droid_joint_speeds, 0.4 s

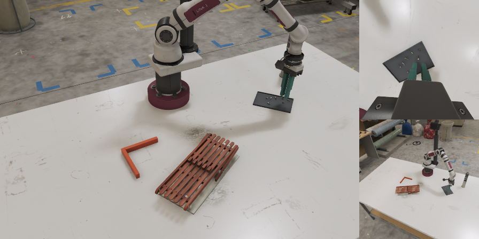R joints -59 47 88 -18 54 -51, 247 385 53, 4 -4 -100, 99 14 3, 11. Camera 1057 -483 827, -69 35 -63, 45 89 0

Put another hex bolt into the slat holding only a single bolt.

[0.00, 0.06, -0.04, 0.11, -0.06, -0.03, 0.87]
